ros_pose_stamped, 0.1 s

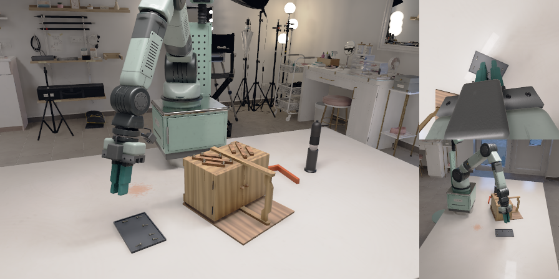R 432 -323 149, 23 -22 -95, -71 -71 -1, 12. Camera 1160 -374 549, -87 35 -35, 37 93 2
pose: {position: {x: 0.4325, y: -0.3233, z: 0.1494}, orientation: {x: 0.912, y: -0.379, z: 0.149, w: 0.059}}
gripper: {position: 0.0121}

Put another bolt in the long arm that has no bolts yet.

pose: {position: {x: 0.4160, y: -0.3092, z: 0.1108}, orientation: {x: 0.864, y: -0.495, z: 0.084, w: 0.048}}
